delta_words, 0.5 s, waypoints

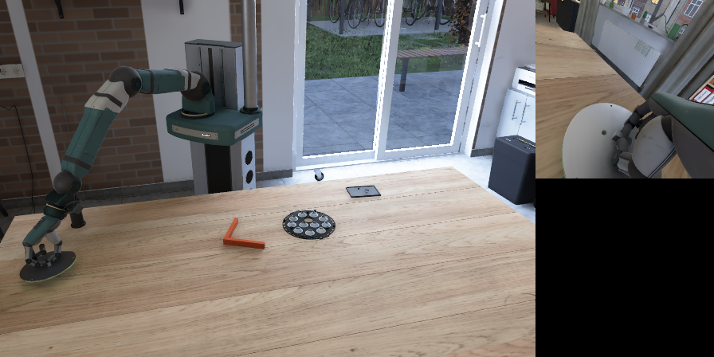R -627 768 1004, 16 96 -24, -77 -3 -64, 0, tips 17 36 106, 20 54 108, 7 45 64. Base. Camera 803, 0 45 90, 100 1 0

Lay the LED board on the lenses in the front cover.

R right 13 up 32 near 4 ccw 1t500504499i500497498m500500500 B500500500
